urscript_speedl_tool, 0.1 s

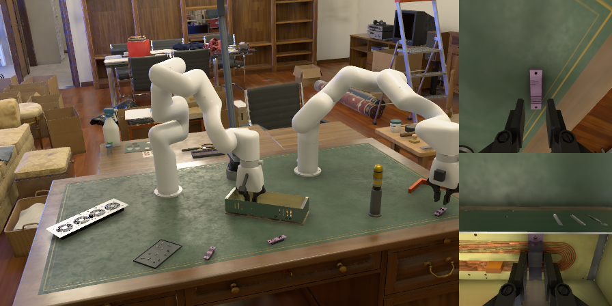R 46 811 1588, -1 100 -2, -93 0 36, 20. L 756 783 1492, 0 100 0, 65 0 -76, 26. Camera 856, -2 36 93, 100 5 0

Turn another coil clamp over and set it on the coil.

speedl(in_tool([0.000, 0.000, 0.000, 0.00, 0.00, 0.00]), a=5) # right
rq_move(199) # right
speedl(in_tool([0.000, 0.000, 0.040, 0.00, 0.00, 0.00]), a=5) # left
rq_move(182) # left
